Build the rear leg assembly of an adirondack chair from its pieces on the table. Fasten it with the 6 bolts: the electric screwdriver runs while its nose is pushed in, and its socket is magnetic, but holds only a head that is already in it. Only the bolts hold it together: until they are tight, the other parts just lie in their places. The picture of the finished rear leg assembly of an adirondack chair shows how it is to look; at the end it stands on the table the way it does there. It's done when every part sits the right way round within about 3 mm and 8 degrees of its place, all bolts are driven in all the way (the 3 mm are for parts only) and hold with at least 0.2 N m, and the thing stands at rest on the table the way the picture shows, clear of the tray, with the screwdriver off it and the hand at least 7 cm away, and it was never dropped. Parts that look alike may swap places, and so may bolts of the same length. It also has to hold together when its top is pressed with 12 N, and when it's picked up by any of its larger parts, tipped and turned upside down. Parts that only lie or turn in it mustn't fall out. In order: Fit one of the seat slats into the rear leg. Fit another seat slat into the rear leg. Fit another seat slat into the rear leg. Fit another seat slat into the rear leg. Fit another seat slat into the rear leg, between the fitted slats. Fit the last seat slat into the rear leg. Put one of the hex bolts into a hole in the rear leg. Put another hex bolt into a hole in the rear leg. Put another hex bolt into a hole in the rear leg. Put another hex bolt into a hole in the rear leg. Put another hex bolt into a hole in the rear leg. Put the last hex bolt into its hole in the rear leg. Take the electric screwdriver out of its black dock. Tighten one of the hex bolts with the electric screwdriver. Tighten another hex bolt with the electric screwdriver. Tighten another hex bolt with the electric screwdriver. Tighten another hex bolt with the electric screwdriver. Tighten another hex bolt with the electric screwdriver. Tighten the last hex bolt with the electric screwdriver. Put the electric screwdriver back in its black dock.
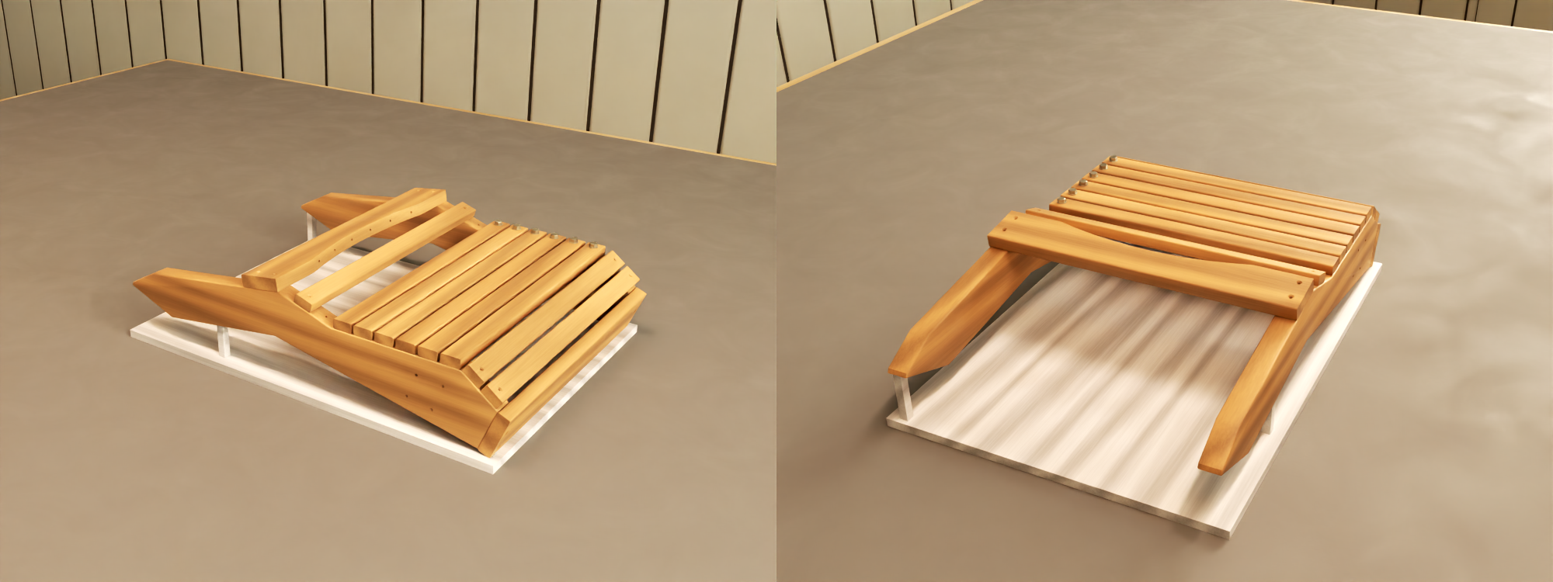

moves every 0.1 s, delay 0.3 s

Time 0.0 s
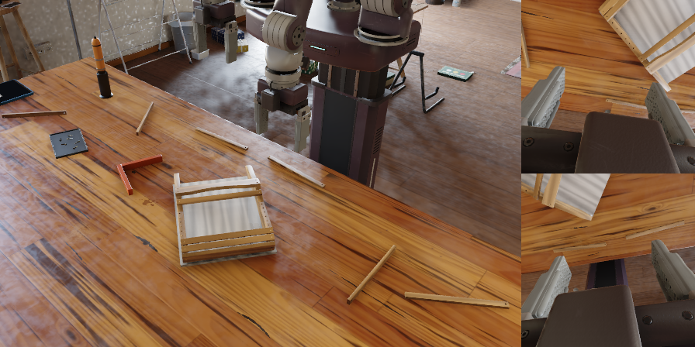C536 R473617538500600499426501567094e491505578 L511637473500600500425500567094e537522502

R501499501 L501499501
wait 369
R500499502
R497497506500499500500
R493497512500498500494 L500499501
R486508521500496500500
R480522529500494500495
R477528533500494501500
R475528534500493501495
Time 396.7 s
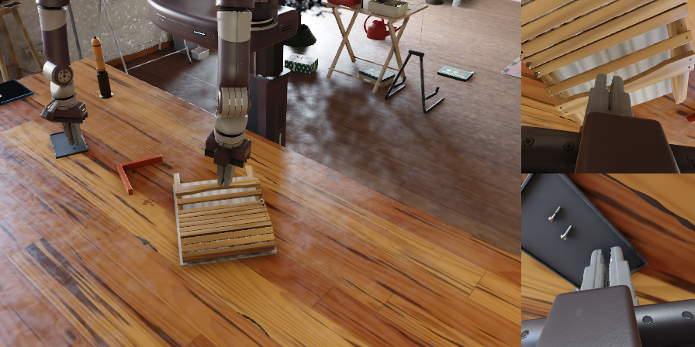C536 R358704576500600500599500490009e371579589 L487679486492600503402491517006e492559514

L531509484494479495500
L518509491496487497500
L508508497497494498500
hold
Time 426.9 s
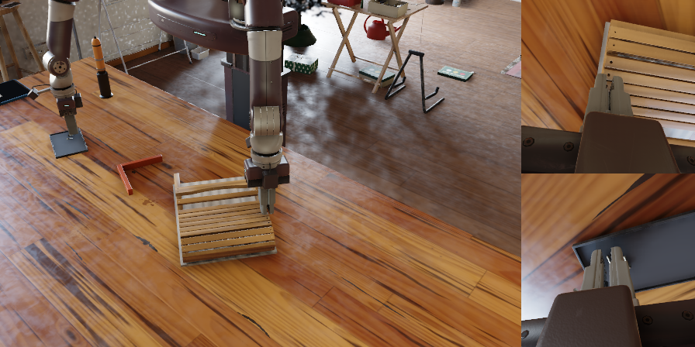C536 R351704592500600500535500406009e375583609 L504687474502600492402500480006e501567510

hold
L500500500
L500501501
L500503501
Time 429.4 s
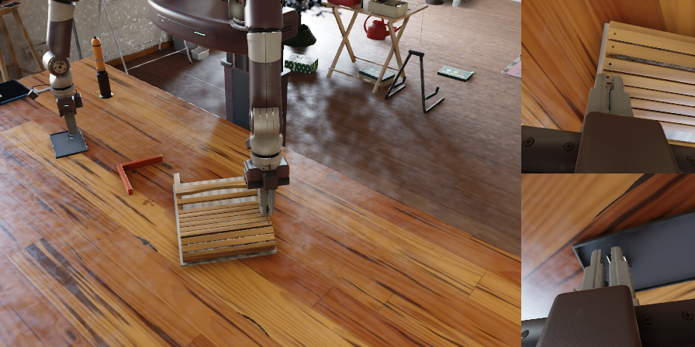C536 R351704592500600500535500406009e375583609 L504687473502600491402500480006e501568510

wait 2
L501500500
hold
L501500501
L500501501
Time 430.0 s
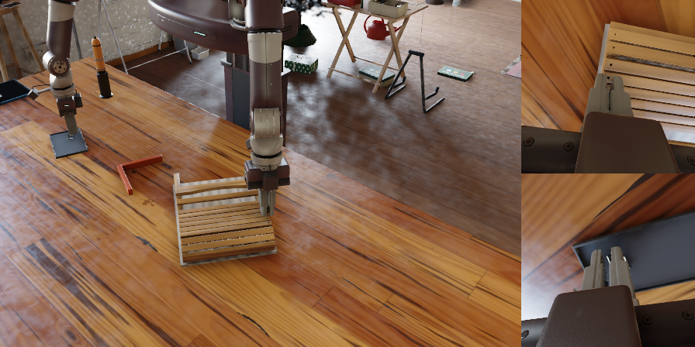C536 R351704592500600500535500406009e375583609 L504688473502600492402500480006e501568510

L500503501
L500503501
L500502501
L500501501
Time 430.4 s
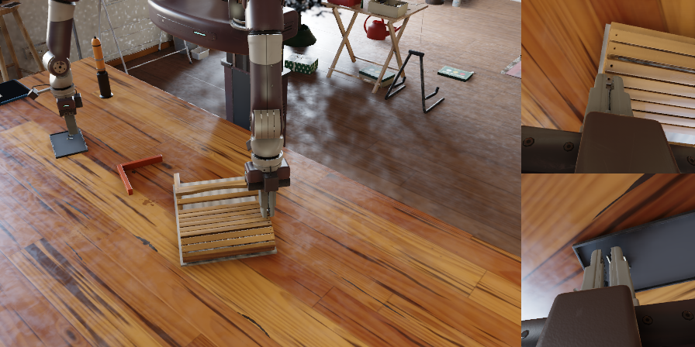C536 R351704592500600500535500406009e375583609 L505689473502600492402500480006e501569510

L501501501
hold
L501501501
hold
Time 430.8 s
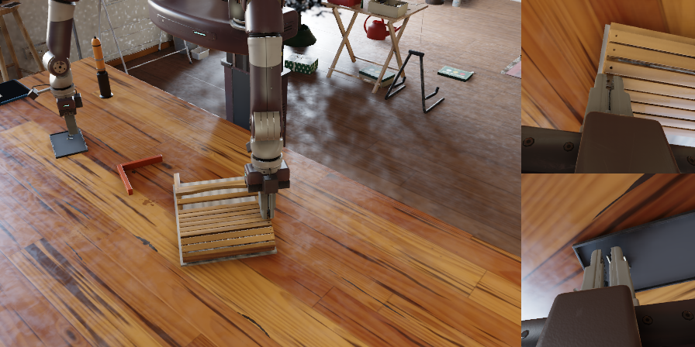C536 R351704592500600500535500406009e375583609 L504689473501600492402500480006e501570510

hold
L501499501
hold
hold
hold
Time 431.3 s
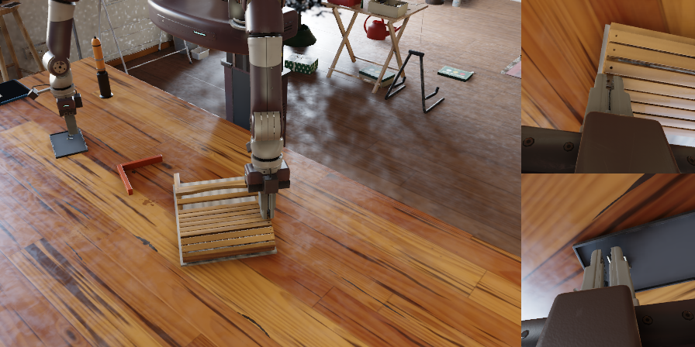C536 R351704592500600500535500406009e375583609 L505689473501600491402500480006e501570510

hold
hold
hold
hold
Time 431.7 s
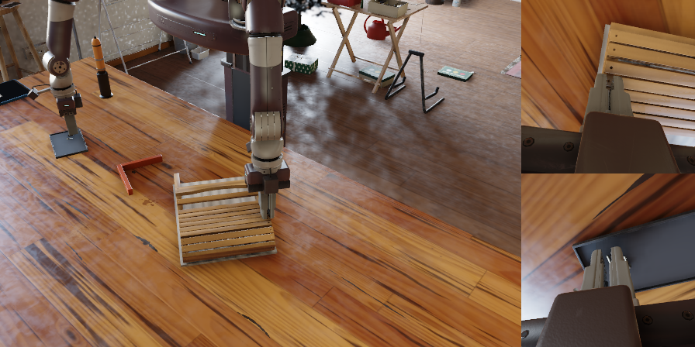C536 R351704592500600500535500406009e375583609 L505689473501600491402500480006e501570510

hold
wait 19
R501501501
R502504502500501500500
R502506502500502500500
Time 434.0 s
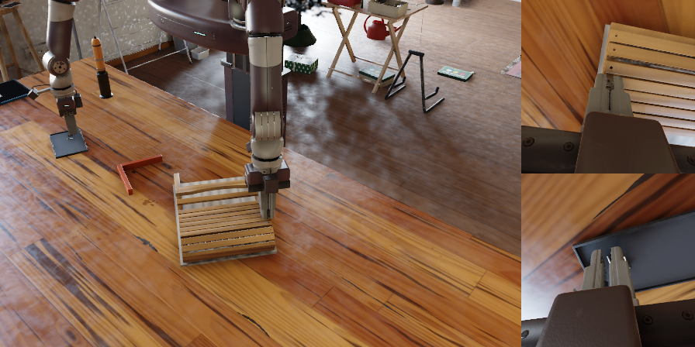C536 R351704592500600500535500406009e375583609 L505689473501600491402500480006e502570510

R501505501
R500504500
hold
hold
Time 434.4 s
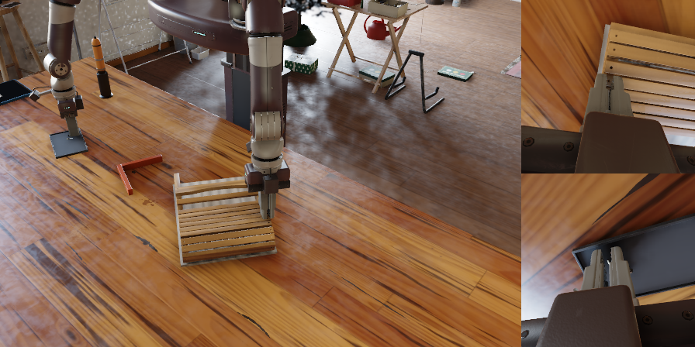C536 R351706592500600500533500406009e375585609 L505689473501600491402500480006e502570510

R501500501500500500491 L501499501500500500514
L501499501500500500507
hold
hold
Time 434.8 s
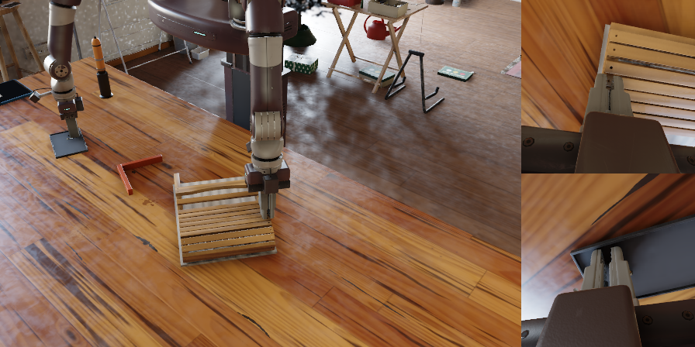C536 R351706592500600500533500406001e375585609 L505689473501600492402499480020e502570510

L500499501
hold
hold
hold
hold
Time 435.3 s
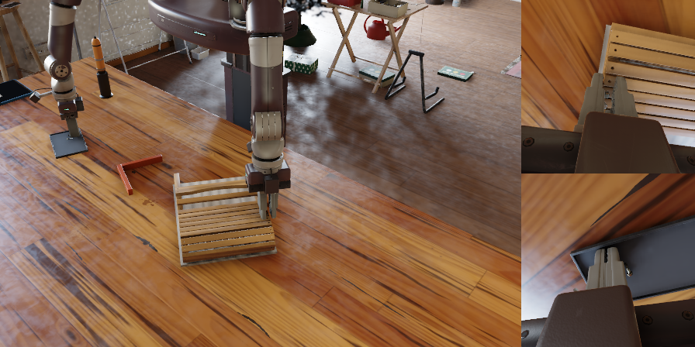C536 R351706592500600500533500406002e375586609 L505689473501600492402500480013e502570510

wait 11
R501495500500502500500 L499496502500501500500
R502488498501505499500 L497491503500502500500
R506483491503512497500 L489488506502507501500
R513482482505522495500 L478488513504514502500
R517484476506532494500 L469490518506520504500
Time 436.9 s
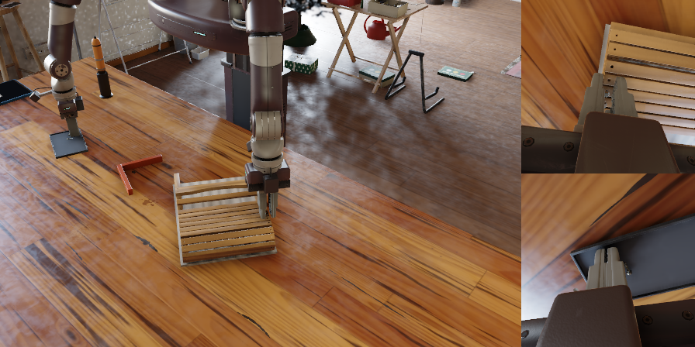C536 R352703591501600501528501404002e375583608 L504687474501600492402499483013e501568510

R516487475505538494500 L463490521507524505500
R515489478503542494500 L460491522507526506500
R513490481501543495500 L460493523506526507500
R512491484501543495500 L460494523505526508500
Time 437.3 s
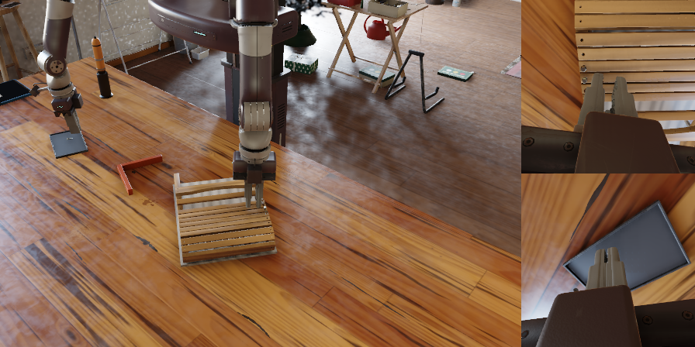C536 R358698582509599506488507401002e378580602 L492684480496600500400496508013e495564511

R512491485501542494500 L460494523504526509500
R512491484501542494500 L460494522503526510500
R511491484502542493500 L460493521503525510500
R511491484504542492500 L460493521502525511500
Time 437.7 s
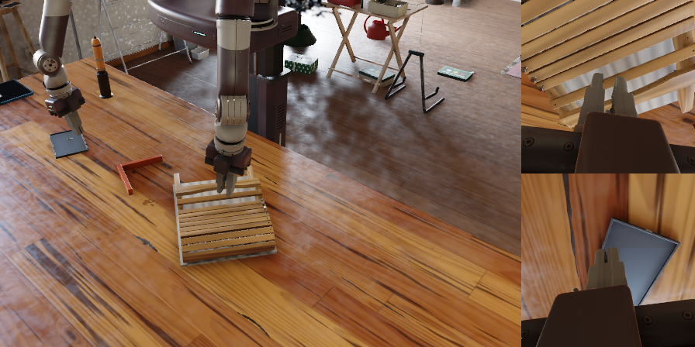C536 R363694575519598499433512427002e378578600 L475681489487599510412484544013e487562513

R511491483505542491500 L459492521501525511500
R511491484505542490500 L459492522501525512500
R511492485506541489500 L460492522501524512500
R511492485507541488500 L461492523501524512500
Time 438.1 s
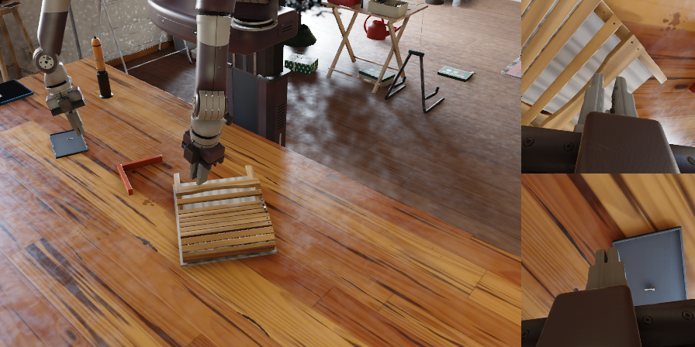C536 R368690567526596491405524481002e379576598 L458679498479596519437472572013e478561516

R512492486508540487500 L462491522501523512500
R511492486509539487500 L462490522500523513500
R510491485510538486500 L461489523500523514500
R511491485511538485500 L461490524499523514500
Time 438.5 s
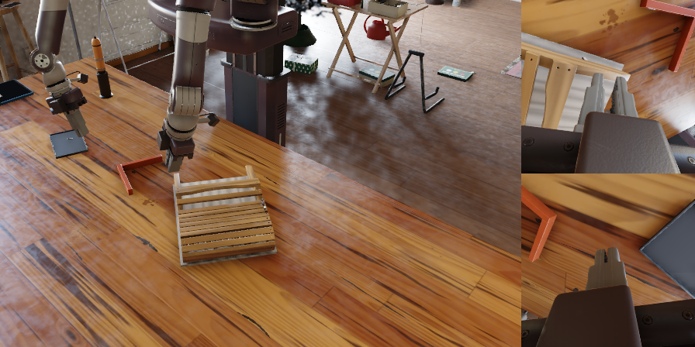C536 R372687561534592482417538540002e378575597 L441675507472592529471463588013e470561520

R511491486511538484500 L462491523499522515500
R511490485511538484500 L461491522498522516500
R512490485511537483500 L461492522497521518500
R511491484511536482500 L461493522495521519500
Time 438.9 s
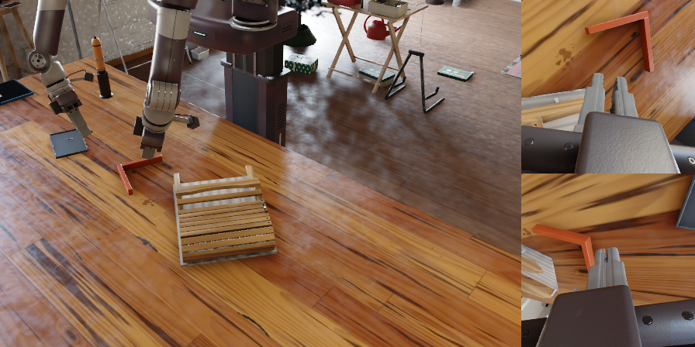C536 R377684554542588475462541583002e378574595 L425672516466586538509463592013e462562525

R510490483511536481500 L460491522494520521500
R509490483510535481500 L461490521493519521500
R510490484510533481500 L463491519492518521500
R511492485508528482500 L469496517493514517504
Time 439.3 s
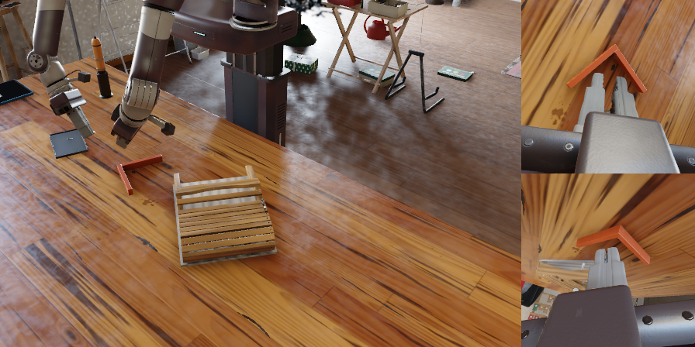C536 R381680546548581465521528594002e378574593 L408669525458579545546476586013e456565530

R511496485506523485500 L475503515495508512500
R510502487504515490500 L483508512498504507497
R508506490502507495500 L490508508
R506506494 L495505505
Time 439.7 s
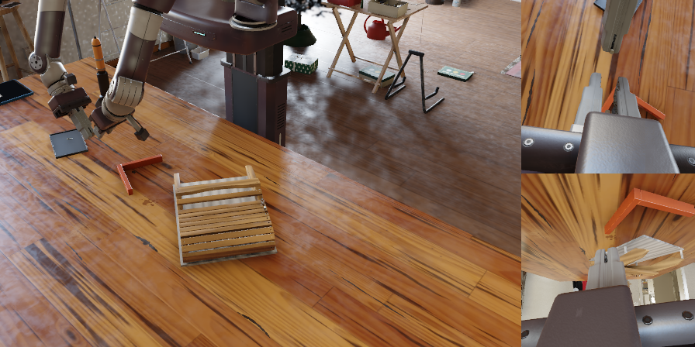C536 R385677539551573454563505577002e378574591 L394667533449572547566498575017e451569534

R504503498
hold
hold
hold
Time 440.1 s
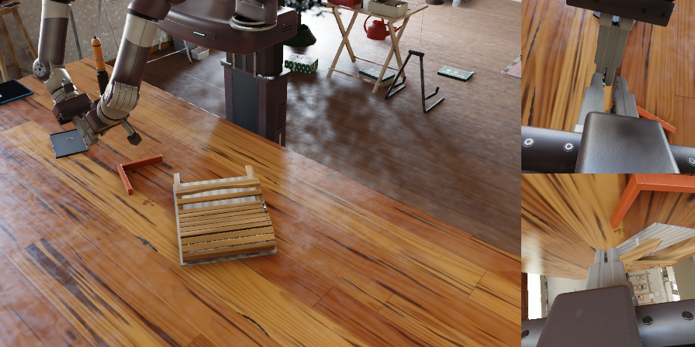C536 R388679536551571452568500573002e379577590 L391670535448571547567500574014e449572535

hold
hold
hold
hold
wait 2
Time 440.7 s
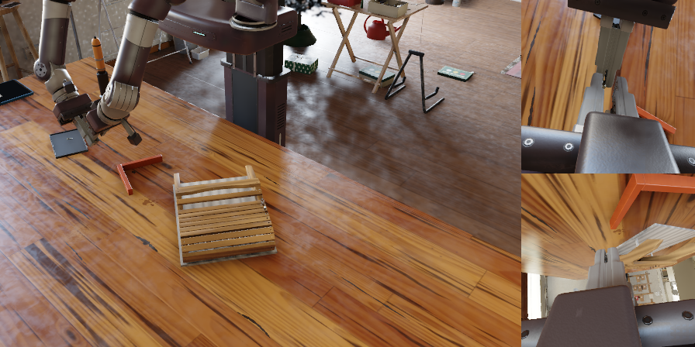C536 R388679536551571452568501573002e379577590 L391670535448571547567500574014e449572535

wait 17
L499502502
L498505503
L497507503
L496507502
L497506502
L498504503
hold
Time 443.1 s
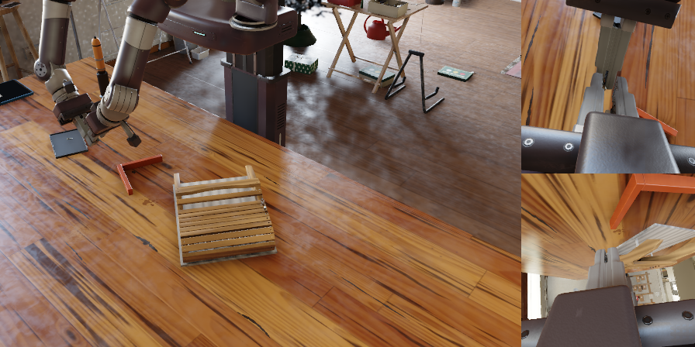C536 R388679536551571452568501573002e379577590 L389673536448571547567500574014e448575535

L500500502
hold
L501499501500500500486
L501499500
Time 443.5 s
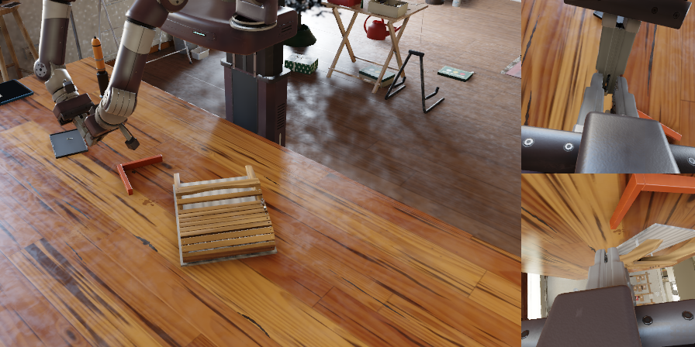C536 R388679536551571452568501573002e379577590 L388674536448571547567500574014e447576536

hold
hold
hold
hold
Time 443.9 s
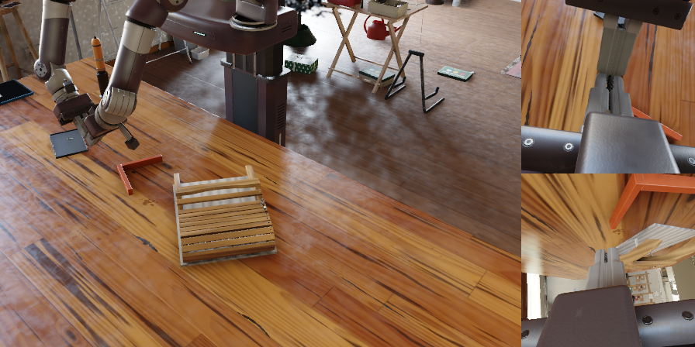C536 R388679536551571452568501573002e379577590 L388674536448571547567500574006e447576536

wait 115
R500499501500500500515
R500499501500500500508
hold
hold
hold
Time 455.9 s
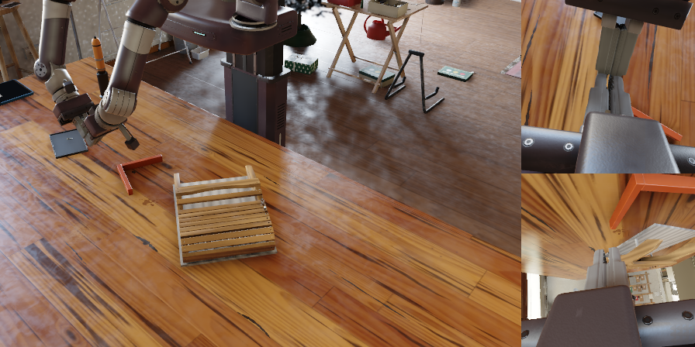C536 R388679536551571452568501573017e379577590 L388674536448571547567500574006e447576536

R497494504500500501500 L504496499
R492488509499498502500 L508492496500499499500
R489489514496490507500 L516491490501496496500
R488495516493480514500 L525494484503491492500
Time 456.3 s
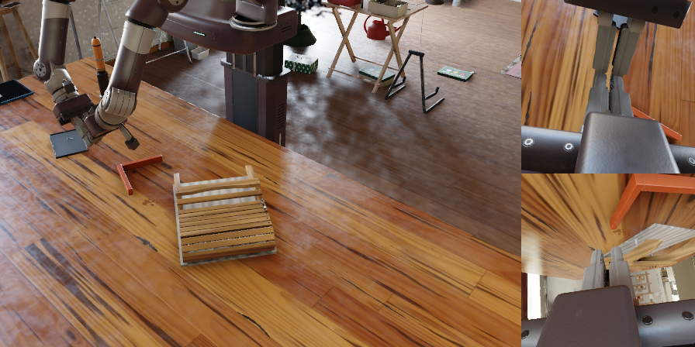C536 R388679537551571452568501573009e379576590 L388674536448571547567500574006e448576536

R489501516490473519500 L533498481505487488500
R491505517489467521500 L539501480506483484500
R492507517489464521500 L540502479506481483500
R491508517488463521500 L540503479505480483500
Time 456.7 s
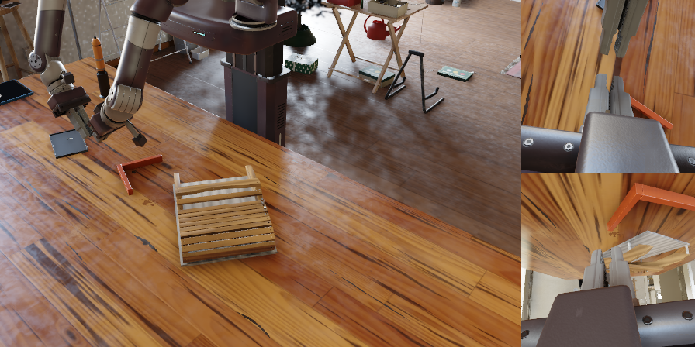C536 R382676542549575456551516585009e377572593 L396672531449574545559492580006e453571532

R490508517488463520500 L540503480504479483500
R490508516488463519500 L540502480504479483500
R490508515489463518500 L539503480504478484500
R490509515489463517500 L538504479504478485500
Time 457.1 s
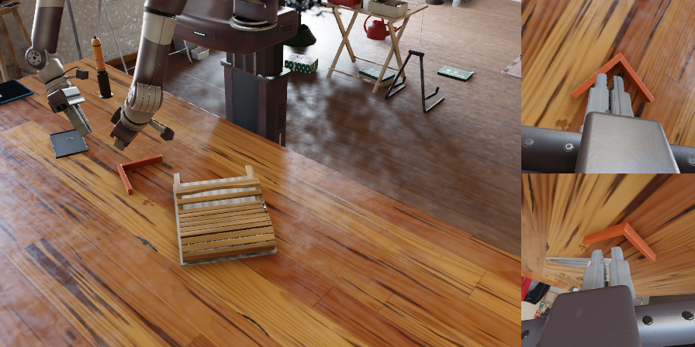C536 R379679549545583467494539592009e378572595 L413673522456582538530474592006e460565528

R491508515489462516500 L539505478503478486500
R491506515490461516500 L542505477502477486500
R491506515491461516500 L543505477502476486500
R491506515492460515500 L542504477501476487500
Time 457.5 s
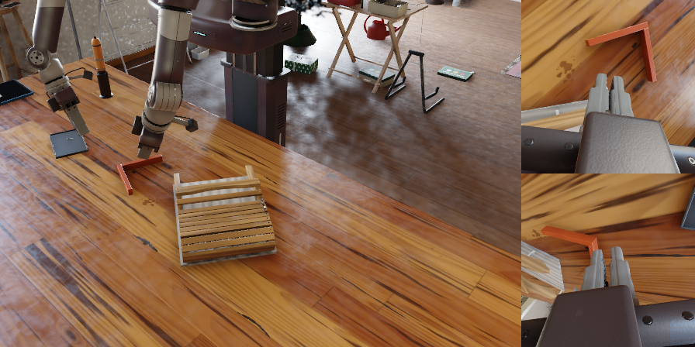C536 R374683556537589475438544565009e378573597 L430675513464588530493465594006e467562523

R490506515493460513500 L541504478501476487500
R490506515494460512500 L541505477500476488500
R490507516495459512500e504506505 L541505477499475489500
R490507514495458511500 L542503478499475489500
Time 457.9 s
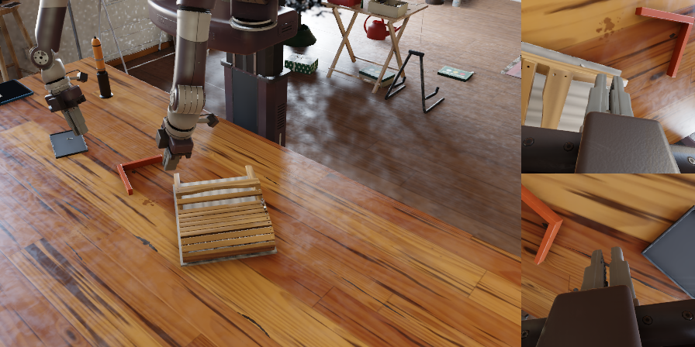C536 R370686562529594483406531511009e379573598 L447677502472594521455468583006e475560519

R491508515497459509500 L542502478499475489500
R491508516498458509500 L542502477498474490500
R490508517499457508500 L542502477497474491500
R490508517499457507500 L541502479496474492500
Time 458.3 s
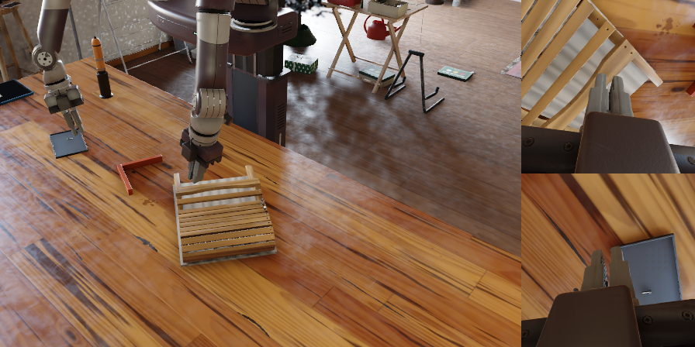C536 R365690568521597491414514452009e380576600 L465678493480597512424477561006e484560515

R490508517500458506500 L541502479496474492500
R489507518500458505500 L543502479495474492500
R487508519499459505500 L541503479495475493500
R486510520498461505500 L538504479495476494500
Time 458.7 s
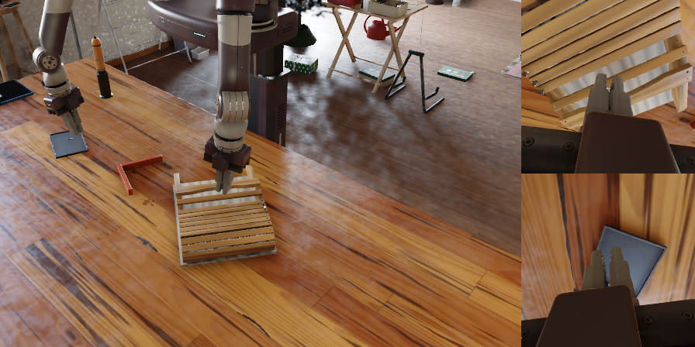C536 R360694575512599501466505406009e380578600 L485680482490600502403490524006e492560512

R485511520497466505500 L533505481495479496500
R485512520496473505500 L527506486495483497500
R489513515496483503500 L517506491496489497500
R494513508498492502500 L507507496498495498500
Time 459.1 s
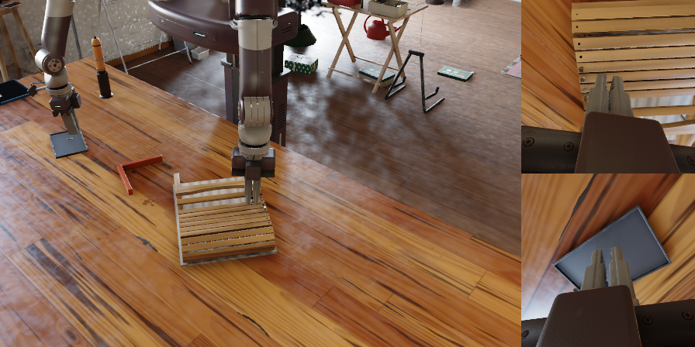C536 R355697582505600503517503401009e378580604 L499682474498600495400498494006e500563510

R498509503499497501500 L501506499
hold
R500500501
hold
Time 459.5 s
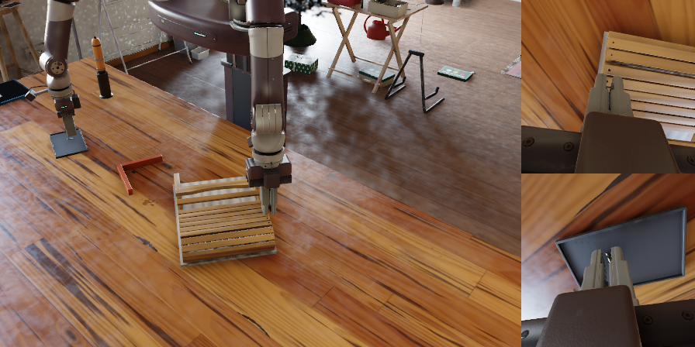C536 R351703587500600500538500408009e376584606 L505685470502600491402500480006e501567509

hold
hold
hold
hold
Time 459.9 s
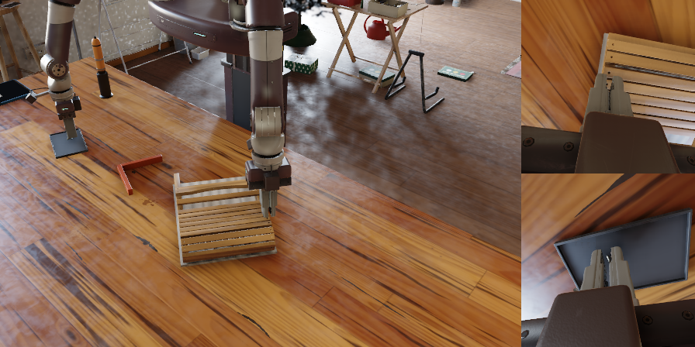C536 R351704587500600500538500408009e376584606 L505685470502600490402500480006e501567509

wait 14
L500500501
L500502501
L500503502
L500503501
L500502501
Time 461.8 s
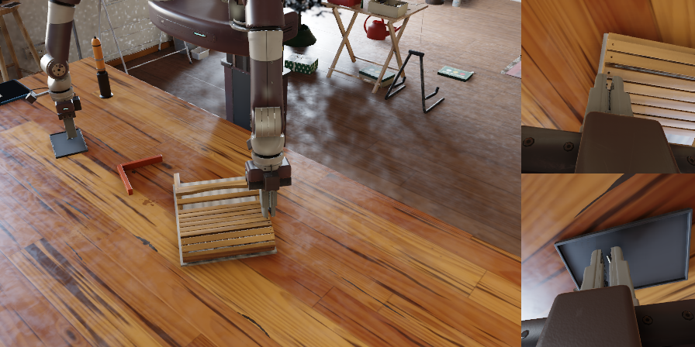C536 R351704587500600500538500408009e376584606 L505686470502600491402500480006e501567509

L500501501
L500500501
L501500500
L501500500
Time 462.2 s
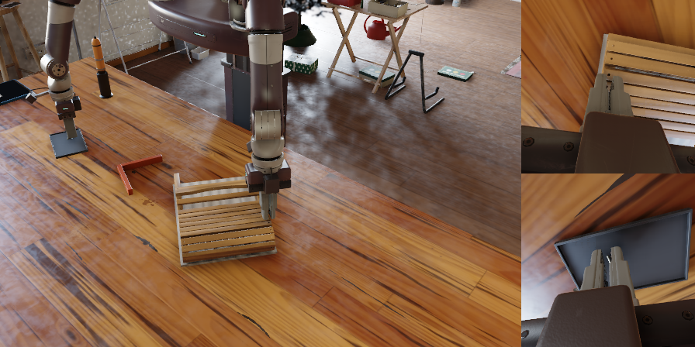C536 R351704587500600500538500408009e376584606 L505687470502600491402500480006e501569509

L501501500
L501502501
L500502502
L500502502
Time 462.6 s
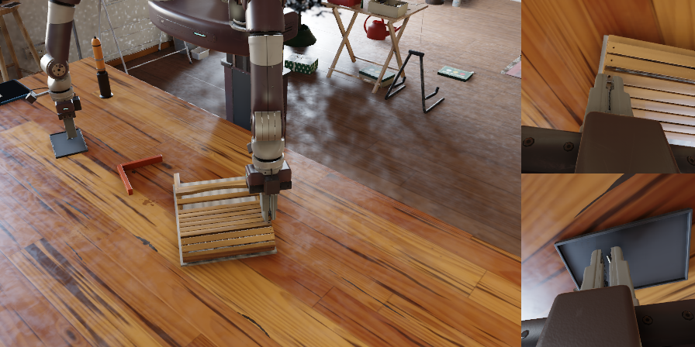C536 R351704587500600500538500408009e376584606 L505688470502600490402500480006e502569509

L500502501
L500502501
L500501501
L500502501
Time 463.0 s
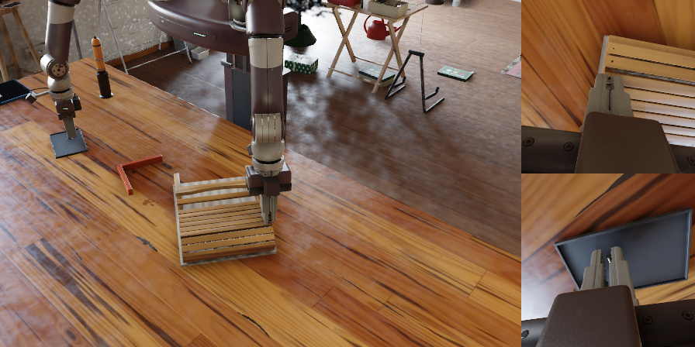C536 R351704587500600500538500408009e376584606 L505689470502600491402500480006e502571508

hold
L500499501
hold
hold
